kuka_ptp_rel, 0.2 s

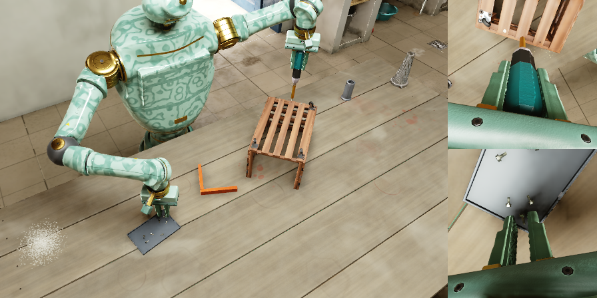R joints 78 48 -76 100 -141 107 52, 517 -252 30, 0 -1 -100, -59 -81 0, 14. L joints 150 75 -107 116 -123 143 -58, 394 375 319, 0 0 -100, -71 -70 0, 29. Torso joints 228. Base. Camera 1195 -448 1038, -59 37 -72, 53 85 1

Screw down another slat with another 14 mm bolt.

L: PTP_REL {A1 -0.33, A2 -0.03, A3 0.06, A4 -0.02, A5 0.12, A6 -0.40, A7 0.25}
L: GRIP(0.1)
